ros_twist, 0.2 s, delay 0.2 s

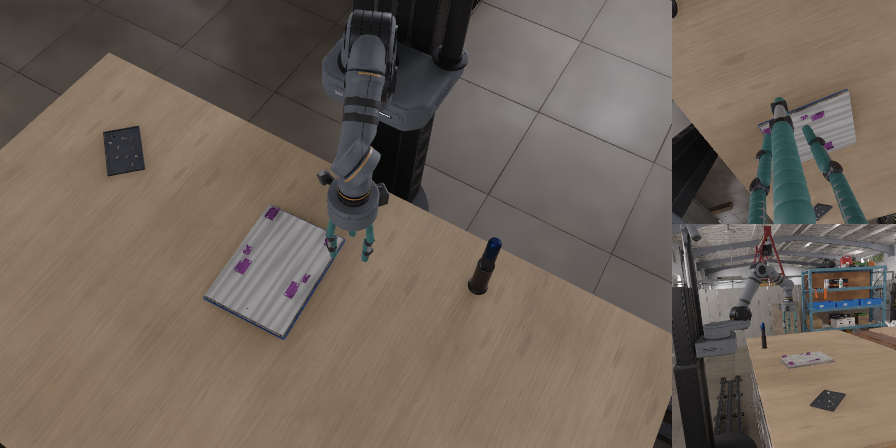R 522 227 172, 0 1 -100, 91 40 0, 62. Base. Camera 1207 586 1475, -46 -27 -84, -52 85 2

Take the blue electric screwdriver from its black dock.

twist: {linear: {x: -0.106, y: 0.176, z: 0.097}, angular: {x: 0.00, y: 0.03, z: -0.36}}
gripper: {position: 0.062}
cmd_vel: {linear: {x: 0.000, y: 0.000}, angular: {z: 0.00}}
